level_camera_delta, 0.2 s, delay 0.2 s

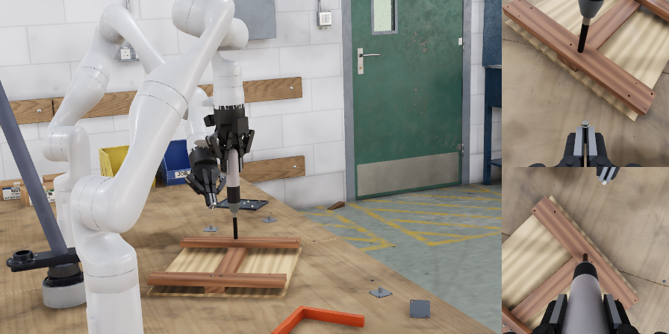R -65 353 1702, -1 100 1, 79 0 61, 32. L -132 477 1842, 17 76 -62, -88 -17 -44, 2. Camera 584, -1 21 98, 100 5 0

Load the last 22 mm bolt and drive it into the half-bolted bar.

R500478500501501500490 L500500500500500500498
